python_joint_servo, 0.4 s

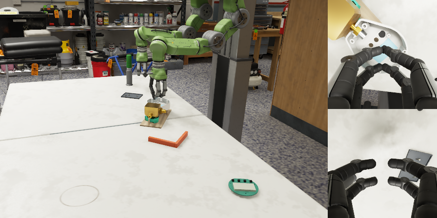R joints -6 -30 57 71 42 -121 -22, 407 -164 862, -1 0 -100, 35 93 0, 18, tips 18 -17 130, 18 17 130, -18 17 131, -18 -17 131. L joints 4 -26 64 57 39 -116 135, 443 218 859, -1 -1 -100, 17 -99 1, 1, tips 18 9 146, 18 -7 145, -18 -5 145, -18 6 146. Torso joints 801. Base. Camera 949 1574 1355, -35 -86 -37, -93 36 3
right.servo_j([-0.098, -0.531, 0.992, 1.247, 0.729, -2.117, -0.382])
right.gripper.move(0.018)
right.move_thumb(0.018, -0.017, 0.130)
right.move_index(0.018, 0.017, 0.130)
right.move_middle(-0.018, 0.017, 0.131)
right.move_ring(-0.018, -0.017, 0.131)
left.servo_j([0.063, -0.460, 1.113, 0.990, 0.682, -2.020, 2.351])
left.gripper.move(0.001)
left.move_thumb(0.018, 0.009, 0.146)
left.move_index(0.018, -0.007, 0.145)
left.move_middle(-0.018, -0.005, 0.145)
left.move_ring(-0.018, 0.006, 0.146)
torso.move(0.801)
base.move(0.000, 0.000, 0.000)

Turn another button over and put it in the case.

right.servo_j([-0.098, -0.532, 0.992, 1.248, 0.729, -2.117, -0.382])
left.servo_j([0.086, -0.441, 1.096, 0.955, 0.638, -1.957, 2.494])
left.gripper.move(0.000)
left.move_thumb(0.018, 0.002, 0.142)
left.move_index(0.018, 0.005, 0.140)
left.move_middle(-0.018, 0.007, 0.140)
left.move_ring(-0.018, -0.007, 0.140)
